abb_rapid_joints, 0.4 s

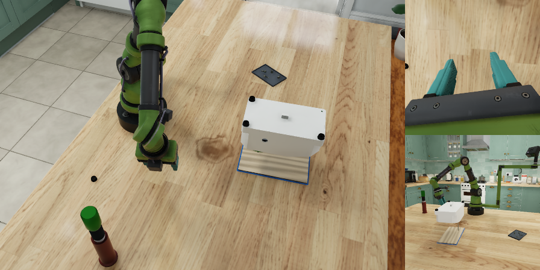R joints 27 23 -36 111 -6 85 -21, 192 -249 118, -8 33 -94, 97 24 0, 60. Camera 497 -789 904, -22 63 -74, 94 34 0
MoveAbsJ [26.9,22.6,-36.0,110.8,-5.9,85.0,-20.7], vmax, fine, tool0;
g_MoveTo 59.9;

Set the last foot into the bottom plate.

MoveAbsJ [35.8,23.0,-37.0,119.2,-9.7,73.4,-38.8], vmax, fine, tool0;
